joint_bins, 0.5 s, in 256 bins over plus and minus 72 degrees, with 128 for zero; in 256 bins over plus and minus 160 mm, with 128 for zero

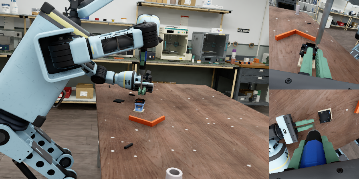R joints 136 5 -85 77 -77 99 -76, 510 30 257, 0 0 -100, -50 -87 0, 33. L joints 81 18 -47 60 -54 94 -89, 516 37 86, -50 -85 -14, -86 51 0, 9. Torso joints 350. Base. Camera 6 -1199 422, 35 91 -23, 94 -34 7

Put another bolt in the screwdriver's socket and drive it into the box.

128 136 130 143 130 128 135 3 133 129 118 146 112 115 143 0 128 128 128 128
